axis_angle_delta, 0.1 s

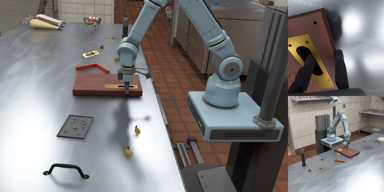R 480 -47 29, 0 0 -100, -1 100 0, 40. Base. Camera 564 1166 586, -12 -90 -43, -99 10 7

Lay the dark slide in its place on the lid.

position: 0.0 0.2 0.0; rotation: -0.92 -0.38 0.14 0.1
